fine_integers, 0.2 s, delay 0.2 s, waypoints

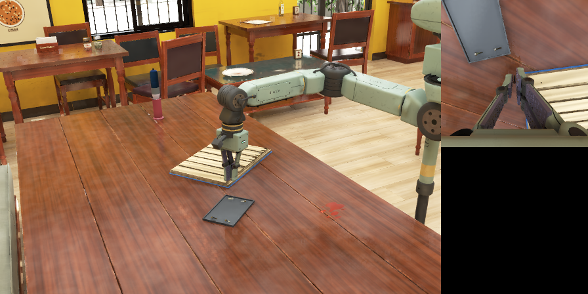R 711 -332 54, 4 -1 -100, 46 -89 3, 6. Base. Camera 1225 836 690, -35 -85 -39, -92 40 -5
71124,-33189,5377,30330,7356,621,624,0,0,0

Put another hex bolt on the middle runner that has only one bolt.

68843,-36241,5371,31036,-448,801,24,-5,-24,-1
